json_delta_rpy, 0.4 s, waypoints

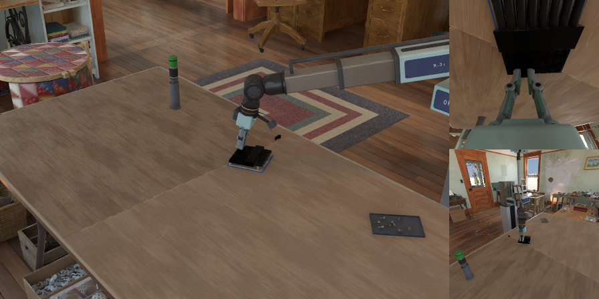R 606 -567 49, 9 -17 -98, 89 46 0, 12. Base. Camera 1781 723 1040, -56 -66 -50, -76 65 -1

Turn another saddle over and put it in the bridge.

{"arm": {"position": {"x": -0.9, "y": 1.2, "z": -3.1}, "rotation": {"roll": -0.7, "pitch": -0.2, "yaw": -0.1}, "grip": 0.10}, "base": {"forward": 0.0, "left": -0.1, "turn_left": 0.0}}
